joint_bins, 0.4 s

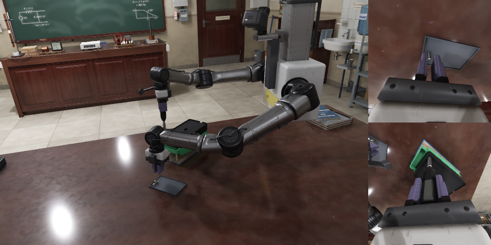R joints 86 1 -61 53 68 -109 39, 651 -10 273, 0 0 -100, 14 -99 0, 29. L joints 67 21 -59 52 59 -93 -97, 687 234 64, 1 1 -100, -85 52 -1, 13. Torso joints 265. Base. Camera 592 1327 779, -3 -91 -41, -100 6 -6

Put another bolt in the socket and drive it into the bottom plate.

135 130 117 127 141 132 130 1 130 129 128 131 130 125 130 35 120 128 128 128
